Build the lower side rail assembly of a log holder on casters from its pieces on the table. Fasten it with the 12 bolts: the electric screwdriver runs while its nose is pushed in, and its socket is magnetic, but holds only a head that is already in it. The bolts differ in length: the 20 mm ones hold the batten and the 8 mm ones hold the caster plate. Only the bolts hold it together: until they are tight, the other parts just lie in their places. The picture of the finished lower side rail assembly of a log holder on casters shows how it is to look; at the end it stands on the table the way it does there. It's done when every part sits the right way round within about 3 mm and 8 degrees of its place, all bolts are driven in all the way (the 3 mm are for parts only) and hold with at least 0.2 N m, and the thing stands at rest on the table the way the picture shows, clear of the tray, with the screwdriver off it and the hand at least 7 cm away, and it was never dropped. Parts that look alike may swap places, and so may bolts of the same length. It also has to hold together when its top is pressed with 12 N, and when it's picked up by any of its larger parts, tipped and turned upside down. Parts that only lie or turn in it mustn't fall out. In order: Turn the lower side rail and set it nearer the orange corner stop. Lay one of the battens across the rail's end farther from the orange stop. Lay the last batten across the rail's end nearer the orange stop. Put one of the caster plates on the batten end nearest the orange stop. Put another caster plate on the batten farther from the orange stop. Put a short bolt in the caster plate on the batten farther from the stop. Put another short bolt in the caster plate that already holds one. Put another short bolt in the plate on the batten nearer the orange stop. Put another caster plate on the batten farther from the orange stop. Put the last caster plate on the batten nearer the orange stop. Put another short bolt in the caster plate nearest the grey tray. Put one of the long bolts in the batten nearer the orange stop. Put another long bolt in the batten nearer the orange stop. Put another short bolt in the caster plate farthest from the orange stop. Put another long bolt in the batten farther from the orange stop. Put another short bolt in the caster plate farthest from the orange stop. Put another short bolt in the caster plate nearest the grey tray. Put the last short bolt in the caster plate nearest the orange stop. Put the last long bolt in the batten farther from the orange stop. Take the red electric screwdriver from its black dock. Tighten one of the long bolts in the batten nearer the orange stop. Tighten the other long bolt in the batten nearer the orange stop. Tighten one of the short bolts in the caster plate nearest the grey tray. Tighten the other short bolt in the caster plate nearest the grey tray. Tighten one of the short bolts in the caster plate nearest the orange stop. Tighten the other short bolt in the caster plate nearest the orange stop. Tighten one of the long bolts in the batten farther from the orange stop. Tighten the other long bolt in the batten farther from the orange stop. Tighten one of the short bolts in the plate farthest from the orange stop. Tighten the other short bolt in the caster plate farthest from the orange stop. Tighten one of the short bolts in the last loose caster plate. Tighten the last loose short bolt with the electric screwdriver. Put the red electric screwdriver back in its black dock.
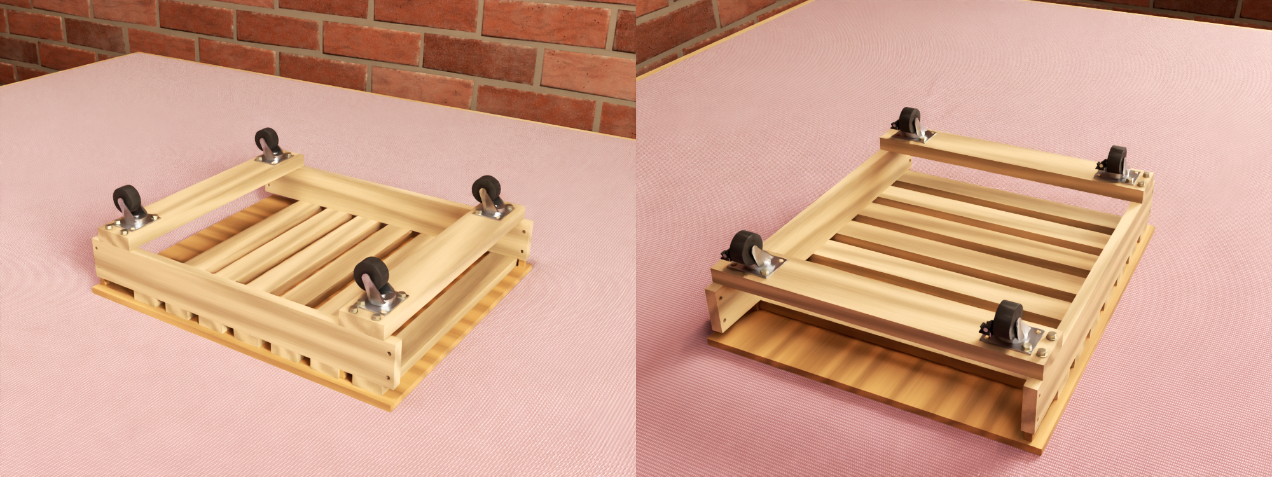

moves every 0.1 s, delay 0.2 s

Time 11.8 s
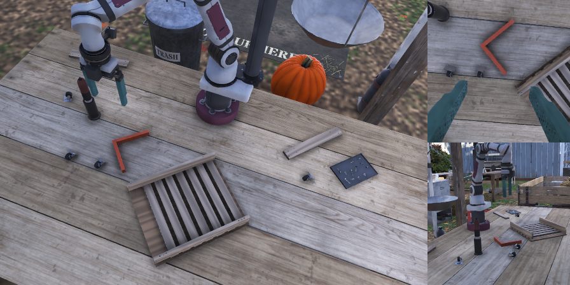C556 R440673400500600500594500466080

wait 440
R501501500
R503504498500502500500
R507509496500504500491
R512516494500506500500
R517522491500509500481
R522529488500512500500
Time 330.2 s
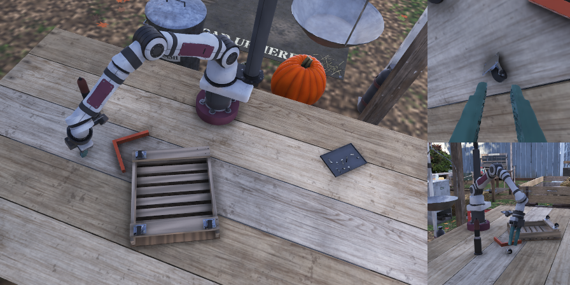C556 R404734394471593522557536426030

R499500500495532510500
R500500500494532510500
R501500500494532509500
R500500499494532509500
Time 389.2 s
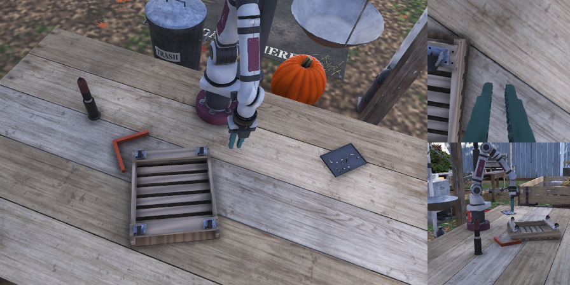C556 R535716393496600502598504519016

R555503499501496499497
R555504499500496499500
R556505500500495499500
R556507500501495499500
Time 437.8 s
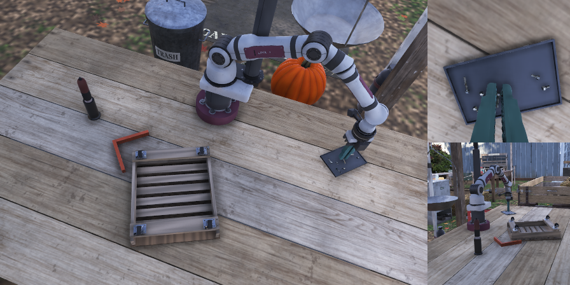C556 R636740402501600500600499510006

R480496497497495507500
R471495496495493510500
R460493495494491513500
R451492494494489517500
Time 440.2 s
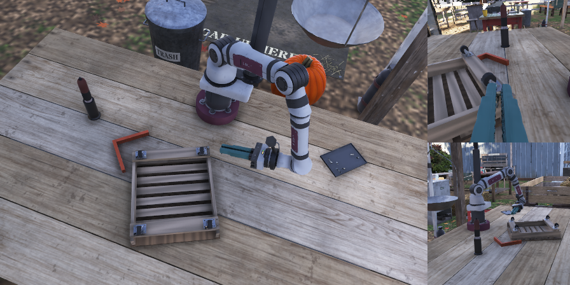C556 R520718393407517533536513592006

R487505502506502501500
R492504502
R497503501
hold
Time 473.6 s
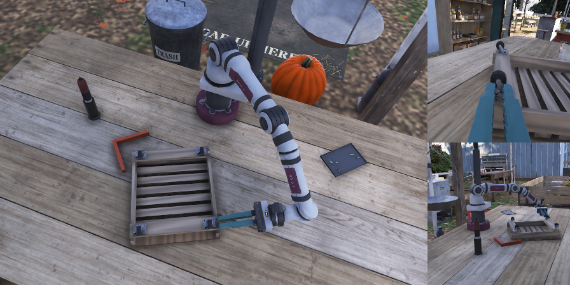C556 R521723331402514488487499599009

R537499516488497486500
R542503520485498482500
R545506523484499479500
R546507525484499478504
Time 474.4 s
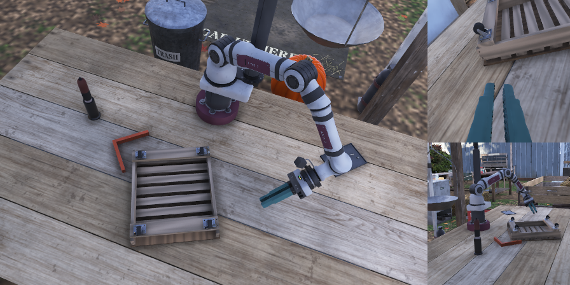C556 R555725349421553470493542590013

R548508523493506476500
R548508524495507477500
R548508525497508477500
R549508526499508478503
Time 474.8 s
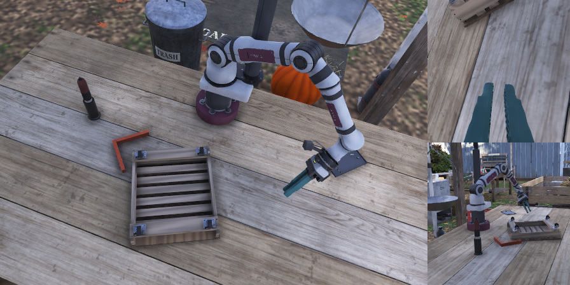C556 R576729360441573467516551584013

R550507527501509479500
R550506527503510480500
R550505526505511481495
R549505526507511483500
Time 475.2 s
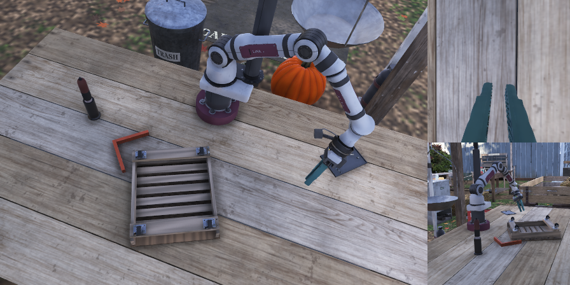C556 R596731372462588472541543580016

R548506526509511485500
R545506525509511486500
R538505521509510489500
R531503517508508492500
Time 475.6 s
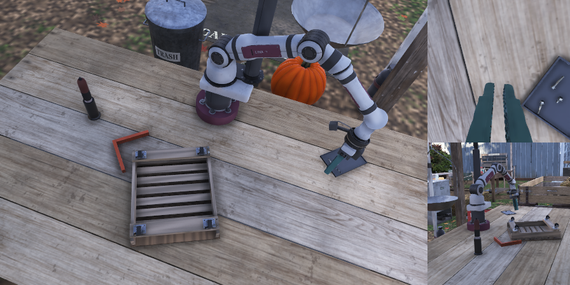C556 R617734384479597487562523575011

R521502512505505494500
R513502507503503496500
hold
hold
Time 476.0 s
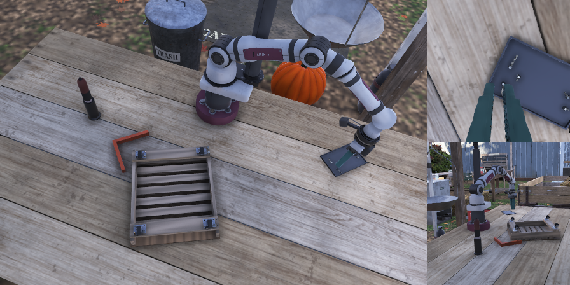C556 R628735392488599498571510570011

R500500500501500499500
hold
hold
hold
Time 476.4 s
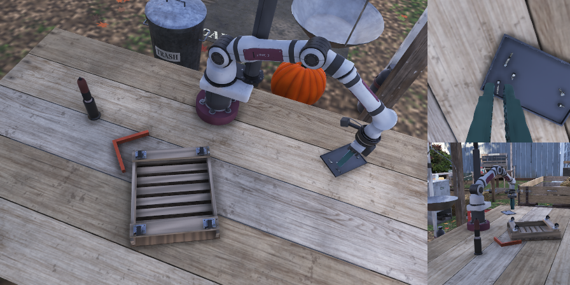C556 R629735392489599500572508569011

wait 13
R500501500
R500505500
R499509500
R498514501499500501500
R498517500
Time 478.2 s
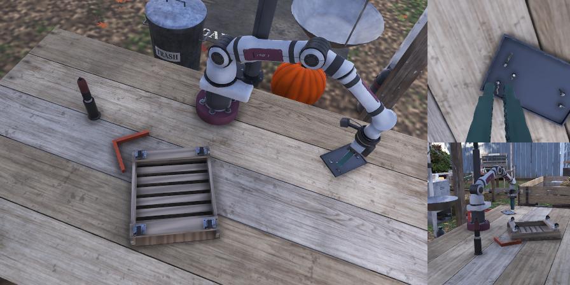C556 R629736392489599500572508569011

R498514500
R498511500
R499507500
R500503500
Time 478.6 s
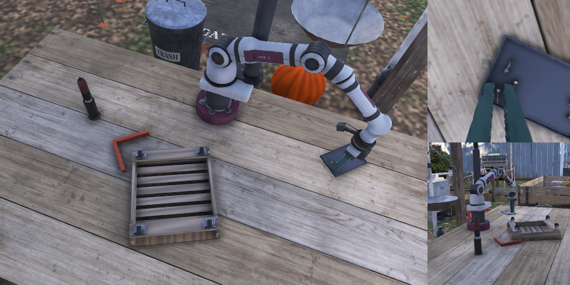C556 R628742392488599499572509569011

R500501500
hold
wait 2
R500501500500500500489
hold
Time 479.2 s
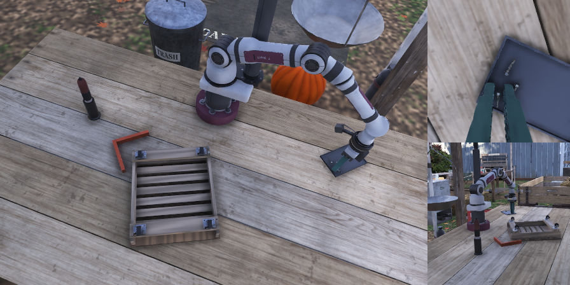C556 R628744392488599499572509569011

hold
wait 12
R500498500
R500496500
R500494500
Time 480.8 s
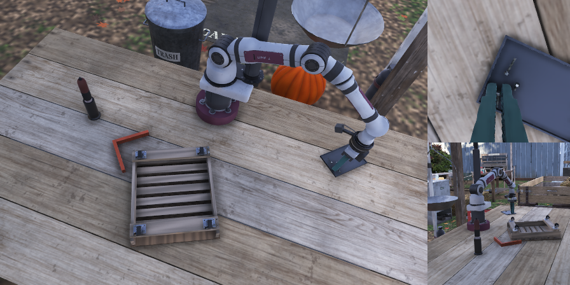C556 R628744392488599499572509569006

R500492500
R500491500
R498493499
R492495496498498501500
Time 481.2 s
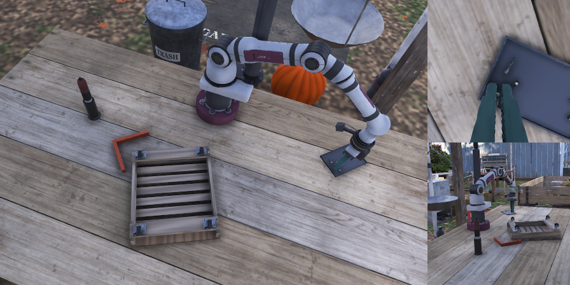C556 R628741392489599499572509569006

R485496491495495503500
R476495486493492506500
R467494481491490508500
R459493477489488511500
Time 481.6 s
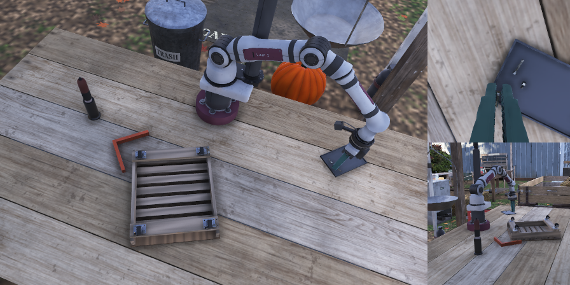C556 R625739390487599495569513571007

R453492474488487514500
R450491472489486517500
R450490471491487519500
R451488472493488521500
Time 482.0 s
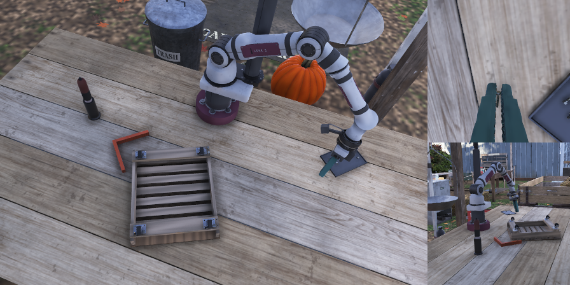C556 R608736380476594477553532578006

R450488473494489523500
R449489473496490525500
R449490472499491527500
R449489473502493528500
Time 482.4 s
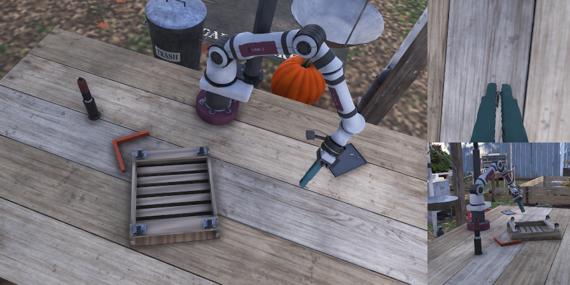C556 R587732367457581461525553581006

R449488474504494528500
R449488475506496529500
R449488475508497530500
R449488475510499529500
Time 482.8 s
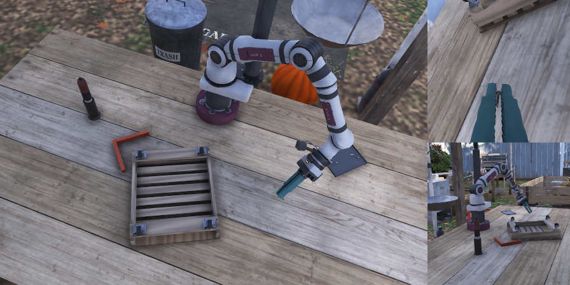C556 R565727354434561456494554584006

R449488476512501529500
R451489477513502529500
R453490478514503527500
R458493480513503522500
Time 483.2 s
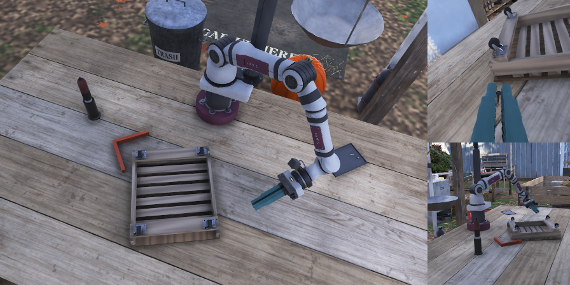C556 R543722343414534462473534590006

R465497483510503518500
R473501487507502513500
R481504492505501508500
R489504495
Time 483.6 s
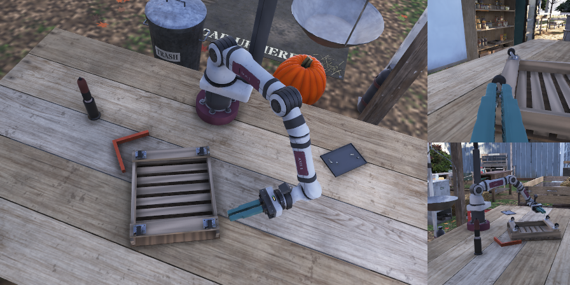C556 R525719334405509470471507595006

R494504498
R498502499500500500500
hold
R500500500
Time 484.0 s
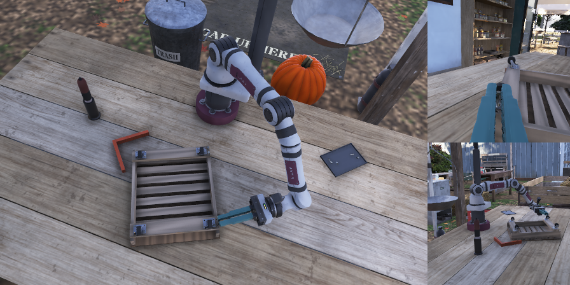C556 R519720331404503472472501596006

hold
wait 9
R500502500
R501504500
R501504500
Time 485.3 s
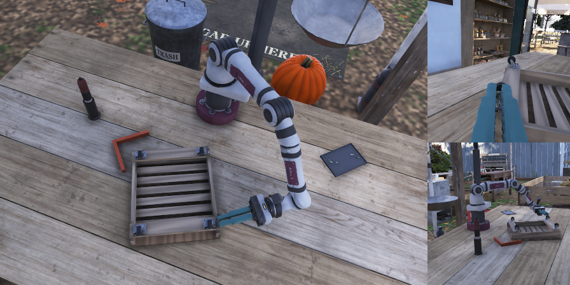C556 R519720331404503472472501596006

R500503500
R498503500
R498503499
R499502499
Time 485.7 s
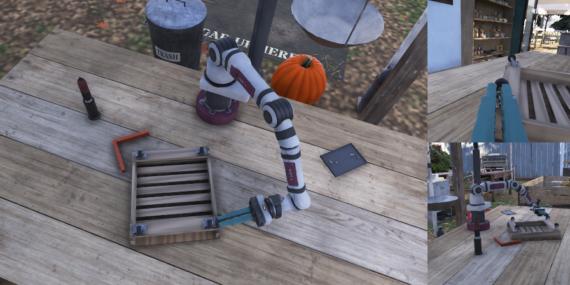C556 R519722331404503472472501596006

R500502500
hold
hold
hold
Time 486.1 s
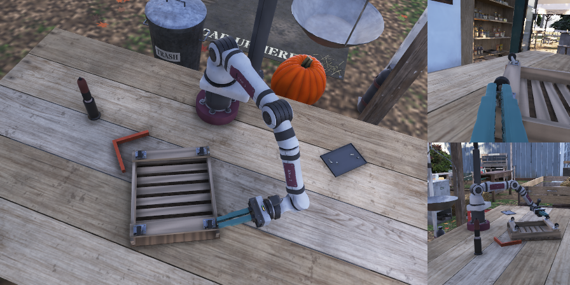C556 R519723331404503472472501596006

hold
hold
hold
R500500500500500500504
